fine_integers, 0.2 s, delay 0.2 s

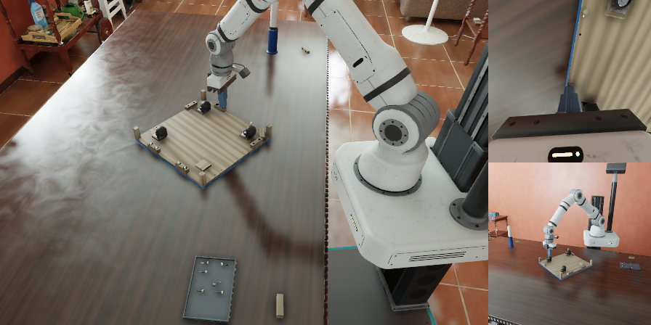R 447 -438 38, 0 0 -100, 55 84 0, 0. Base. Camera 486 645 776, -7 -73 -68, -99 10 0
44671,-43846,3801,8920,30075,11,0,0,0,0

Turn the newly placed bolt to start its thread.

44635,-43894,3593,9614,29856,-64,216,0,-1,2
